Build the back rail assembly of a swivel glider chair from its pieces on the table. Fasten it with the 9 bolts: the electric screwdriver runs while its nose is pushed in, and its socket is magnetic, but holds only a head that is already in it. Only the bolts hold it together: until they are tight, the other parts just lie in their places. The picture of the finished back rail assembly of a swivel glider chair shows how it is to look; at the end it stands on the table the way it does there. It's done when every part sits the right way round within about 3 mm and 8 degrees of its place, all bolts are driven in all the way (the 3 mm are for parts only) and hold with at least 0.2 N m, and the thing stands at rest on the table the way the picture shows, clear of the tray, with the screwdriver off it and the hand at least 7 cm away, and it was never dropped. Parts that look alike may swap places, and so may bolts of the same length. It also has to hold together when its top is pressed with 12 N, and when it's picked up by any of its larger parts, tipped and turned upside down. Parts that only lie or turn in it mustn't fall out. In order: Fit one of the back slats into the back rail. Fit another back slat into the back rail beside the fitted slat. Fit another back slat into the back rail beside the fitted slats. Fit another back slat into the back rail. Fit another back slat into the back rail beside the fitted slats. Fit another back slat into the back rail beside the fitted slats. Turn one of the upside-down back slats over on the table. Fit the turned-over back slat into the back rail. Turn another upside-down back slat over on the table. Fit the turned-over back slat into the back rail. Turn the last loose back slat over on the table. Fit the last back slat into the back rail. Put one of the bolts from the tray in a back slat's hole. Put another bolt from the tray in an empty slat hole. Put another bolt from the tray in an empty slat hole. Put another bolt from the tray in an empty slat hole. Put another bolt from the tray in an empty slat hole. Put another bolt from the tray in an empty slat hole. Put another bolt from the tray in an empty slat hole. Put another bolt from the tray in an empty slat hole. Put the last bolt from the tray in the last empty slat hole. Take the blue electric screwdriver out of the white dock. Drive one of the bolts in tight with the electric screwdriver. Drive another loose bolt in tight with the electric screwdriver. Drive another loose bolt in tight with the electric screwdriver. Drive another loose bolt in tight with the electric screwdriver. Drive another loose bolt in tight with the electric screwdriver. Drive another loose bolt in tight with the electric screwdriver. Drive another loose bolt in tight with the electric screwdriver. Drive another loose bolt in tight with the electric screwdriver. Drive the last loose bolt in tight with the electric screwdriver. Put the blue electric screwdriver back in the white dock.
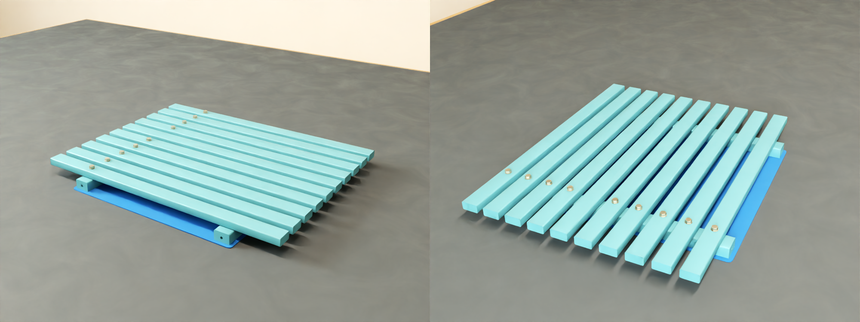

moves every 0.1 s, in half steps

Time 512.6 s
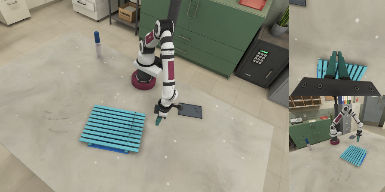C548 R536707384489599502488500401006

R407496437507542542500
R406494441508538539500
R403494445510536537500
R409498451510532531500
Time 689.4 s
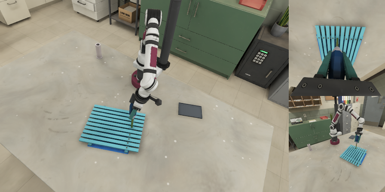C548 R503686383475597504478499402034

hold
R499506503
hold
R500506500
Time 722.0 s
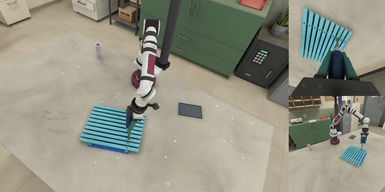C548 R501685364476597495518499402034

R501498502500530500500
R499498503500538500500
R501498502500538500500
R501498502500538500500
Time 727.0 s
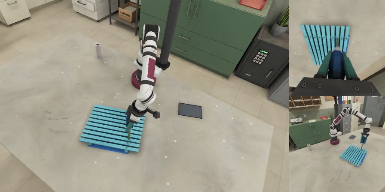C548 R500685365476597504478499402034

R500506500
R500506500
hold
R500506500
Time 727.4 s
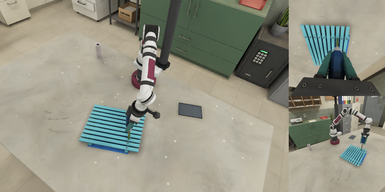C548 R500685365476597504478499402034

hold
R500506500
hold
R500506500
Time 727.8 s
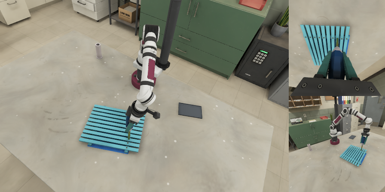C548 R500686365476597505478499402034

hold
hold
R500506500
hold
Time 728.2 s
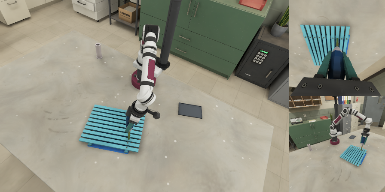C548 R500686365476597505478499402034

hold
hold
hold
hold
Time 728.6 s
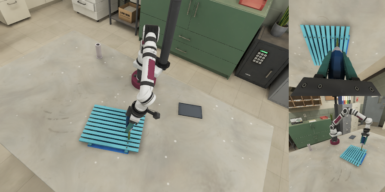C548 R500686365476597505478499402034

hold
hold
hold
hold
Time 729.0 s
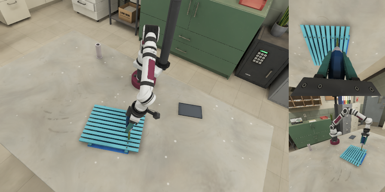C548 R500686365476597505478499402034

hold
hold
hold
hold
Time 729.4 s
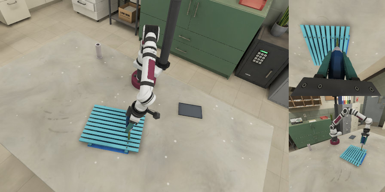C548 R500686365476597505478499402034

hold
hold
hold
hold
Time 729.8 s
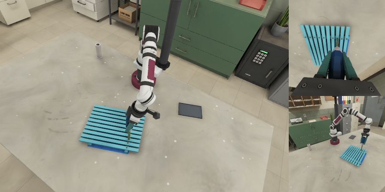C548 R500686365476597505478499402034

hold
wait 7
R498506501
hold
hold
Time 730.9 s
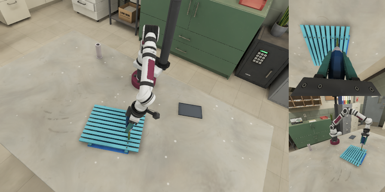C548 R500686365476597505478499402034

hold
hold
hold
R500506500
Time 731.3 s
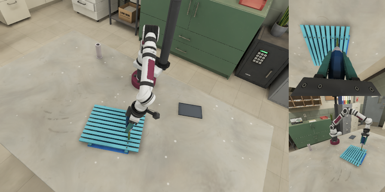C548 R500686365476597505478499402034

hold
hold
hold
hold
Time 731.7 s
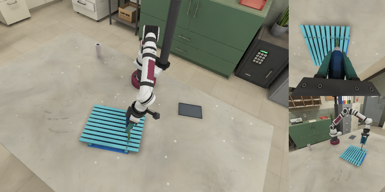C548 R500686365476597505478499402034

hold
hold
R500506500
hold
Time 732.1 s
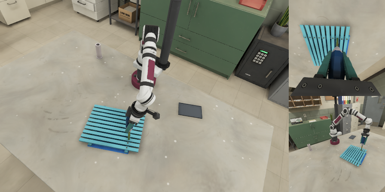C548 R500686365476597505478499402034

hold
hold
hold
R500506500
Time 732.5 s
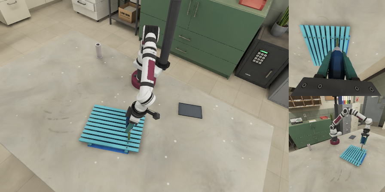C548 R500687365476597505478499402034

hold
hold
hold
hold
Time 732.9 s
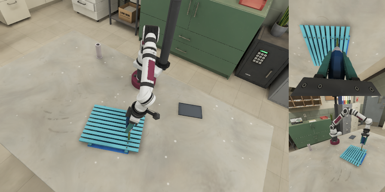C548 R500687365476597505478499402034

R500506500
hold
hold
R500506500
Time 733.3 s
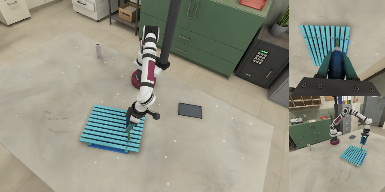C548 R500687365476597505478499402034

hold
hold
hold
hold
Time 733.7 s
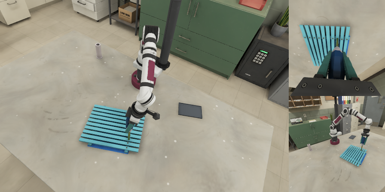C548 R500687365476597505478499402034

hold
hold
hold
hold
R498506501
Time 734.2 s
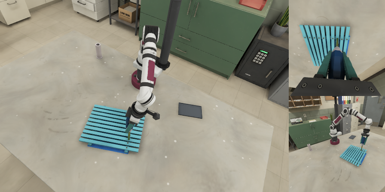C548 R500687365476597505478499402034

hold
hold
R500506500
hold
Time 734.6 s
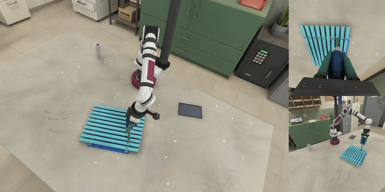C548 R500687365476597505478499402034

hold
hold
hold
hold
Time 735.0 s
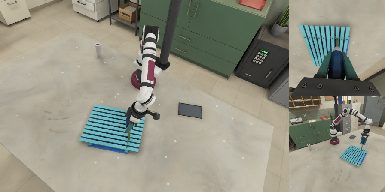C548 R500687365476597505478499402034

hold
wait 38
R500500500
R501488502
R500482500
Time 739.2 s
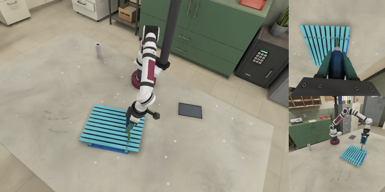C548 R500686365476597504478499402034

R499476496
R496480489
R495490478
R496498474
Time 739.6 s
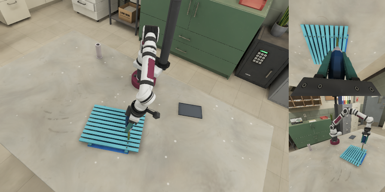C548 R500683363476597505478500402034

R496498480
R498500488
R500500494
R499502498
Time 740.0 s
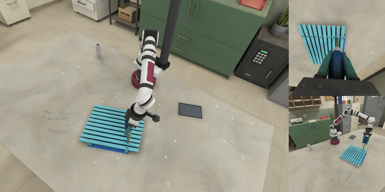C548 R499683360476597505478499402034

R500502500
R500504500
R499504498
R499504498
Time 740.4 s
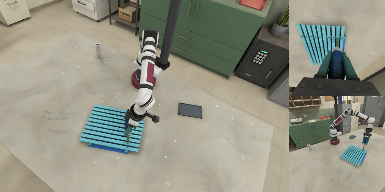C548 R499684359476597505478499402034

hold
hold
hold
hold
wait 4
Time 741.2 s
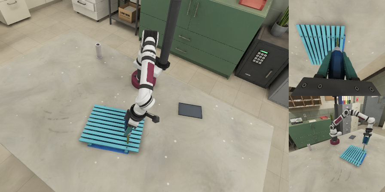C548 R499684359476597504478499402034

hold
hold
hold
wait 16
R500502500500490500500
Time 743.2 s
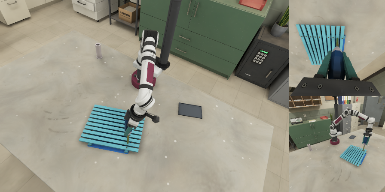C548 R499684359476597504479499402034

R500502500500474500500
R501502502502464499500
R500502500502462499500
R500502500503462501500
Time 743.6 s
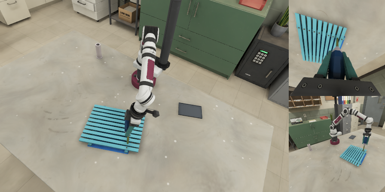C548 R499684359475597497505498400034

R500502500503462501500
R501502502502482499500
R499502504502514499500
R499502504502534499500
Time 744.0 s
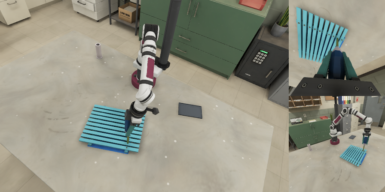C548 R499684359476597496510498400034

R499502503502538499500
R501502502502540499500
R501502502501540502500
R501502502501540502500
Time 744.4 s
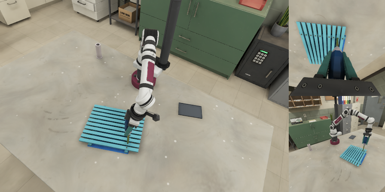C548 R499684359476597504481499402034

R499502503500540500500
R499504503500540500500
R501502502500540500500
R501502502501542502500
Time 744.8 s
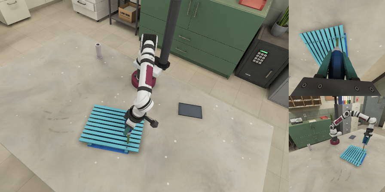C548 R499684360478597511453500412034

R500502500499540503500
R498502501498520501500
R497502499500488500500
R497502499501468502500
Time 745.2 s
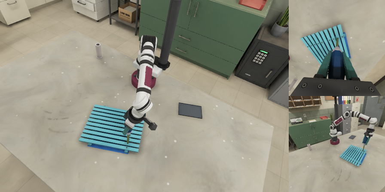C548 R499684360479597512450499414034

R499502498501462502500
R499502498500462500500
R499502498500462500500
R500502500500472500500
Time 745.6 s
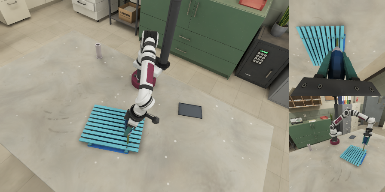C548 R499684359476597504476498403034

hold
hold
hold
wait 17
R500500500
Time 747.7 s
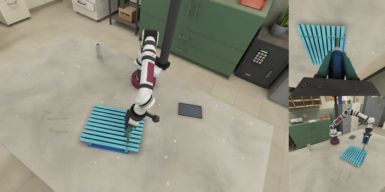C548 R499684359476597504478498402034

R498492501
R496488501
R490486501
R485490500
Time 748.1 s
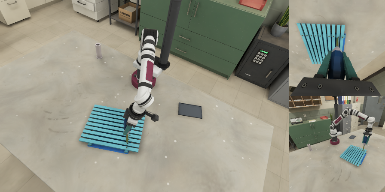C548 R498682360476597504478499402034

hold
hold
R500498500
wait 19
R506500498
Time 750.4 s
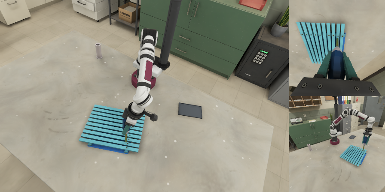C548 R497682360476597504478499402034

R510500497
R511502496
R508502498
R506500498
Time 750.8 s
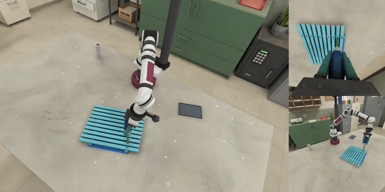C548 R499683359476597504478499402034

R504500499
R500502500
R498502501
R500502500
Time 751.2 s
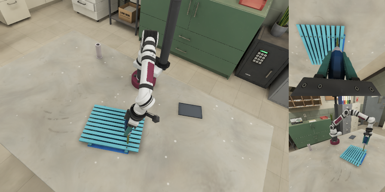C548 R499684359476597504478499402034

R499504498
R499504498
R500502500
R500502500
